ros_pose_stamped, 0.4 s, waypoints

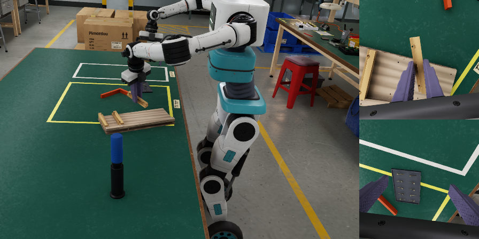R 441 -348 112, 5 31 -95, -98 -18 -11, 128. L 455 103 87, -1 -30 -96, -65 -73 23, 18. Base. Camera 314 1519 724, -4 -89 -46, -100 0 7
right_pose: {position: {x: 0.4411, y: -0.3476, z: 0.1123}, orientation: {x: -0.765, y: 0.624, z: 0.079, w: 0.139}}
right_gripper: {position: 0.1280}
left_pose: {position: {x: 0.4547, y: 0.1030, z: 0.0867}, orientation: {x: 0.928, y: -0.342, z: 0.046, w: 0.142}}
left_gripper: {position: 0.0178}
base: {forward: 0.0000, left: 0.0000, turn_left: 0.000}

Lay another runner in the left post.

right_pose: {position: {x: 0.4435, y: -0.4737, z: 0.1018}, orientation: {x: -0.799, y: 0.597, z: 0.006, w: 0.067}}
left_pose: {position: {x: 0.4606, y: 0.1466, z: 0.0807}, orientation: {x: 0.872, y: -0.487, z: 0.014, w: 0.035}}
left_gripper: {position: 0.0000}
base: {forward: -0.0001, left: 0.0000, turn_left: 0.000}
